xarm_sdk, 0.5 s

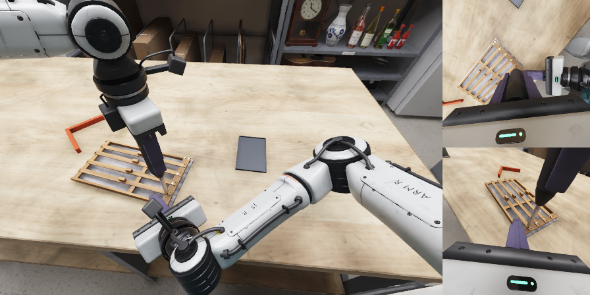R 409 116 37, 74 40 -53, 47 -88 0, 0. L 431 86 165, 0 0 -100, -88 -47 0, 36. Base. Camera 148 -13 500, 66 -11 -74, -16 -99 0
right.set_servo_cartesian([408.7, 115.9, 37.3, 180.0, -57.7, 28.3])
right.set_gripper_position(0)
left.set_servo_cartesian([430.9, 85.6, 164.7, -179.9, 0.0, -62.0])
left.set_gripper_position(239)
base.move(0.0, 0.0, 0.0)

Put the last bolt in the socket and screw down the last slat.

right.set_servo_cartesian([408.6, 114.7, 33.4, 179.9, -57.1, 28.3])
right.set_gripper_position(2)
left.set_servo_cartesian([430.1, 85.5, 159.0, -179.9, 0.0, -62.0])
left.set_gripper_position(175)
